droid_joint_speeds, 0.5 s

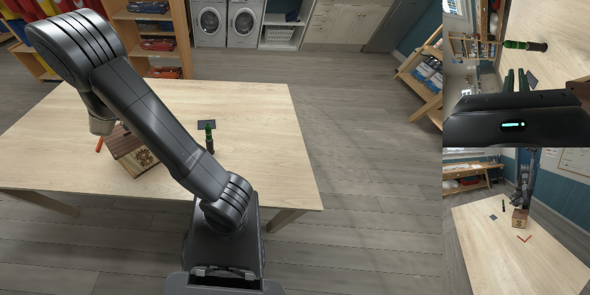R joints -64 48 87 -37 97 47, 396 269 246, 26 -84 -47, -37 36 -85, 9. Torso joints 470. Base. Camera -96 7 742, 59 4 -81, 7 -100 0

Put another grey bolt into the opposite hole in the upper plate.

[0.32, 0.00, -0.09, 0.20, -0.21, 0.34, 0.91, 0.000, 0.000, 0.000, 0.000]
